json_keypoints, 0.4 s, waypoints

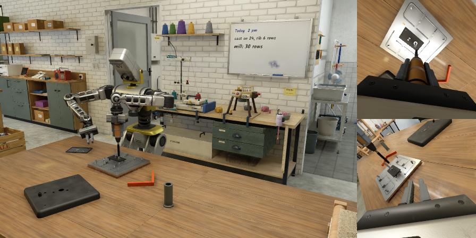R 431 -29 94, 53 72 -44, 70 -67 -25, 14. L 468 255 199, 0 0 -100, -36 93 0, 35. Base. Camera 1593 1381 666, -82 -52 -24, -54 84 0
{"right": {"points": [367.0, -115.3, 147.0, 418.8, -17.2, 98.2, 442.7, -40.2, 89.5]}, "left": {"points": [468.0, 255.0, 318.6, 458.0, 280.9, 198.6, 477.9, 229.2, 198.6]}, "base": [0.0, 0.0, 0.000]}

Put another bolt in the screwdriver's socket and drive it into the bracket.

{"right": {"points": [355.7, -117.9, 160.1, 411.9, -33.4, 93.3, 430.9, -64.3, 81.2]}, "left": {"points": [467.9, 255.4, 309.6, 464.2, 265.3, 189.7, 471.4, 246.6, 189.6]}}
